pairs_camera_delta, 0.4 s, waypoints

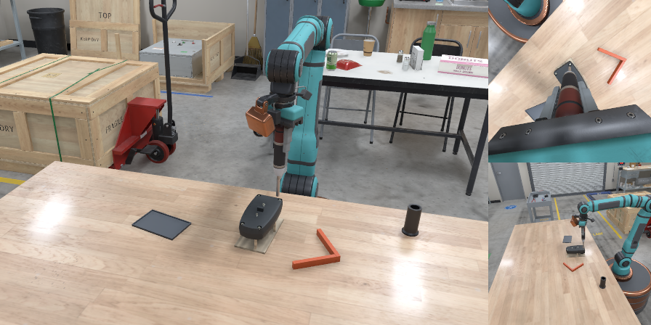R 100 -48 1297, -1 89 45, 75 30 -59, 33. Camera 787, 1 -90 -44

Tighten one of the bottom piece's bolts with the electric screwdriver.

position x=+4 y=+3 z=+2 rotation rx=-0.3 ry=+0.0 rz=+0.1 grip=-33
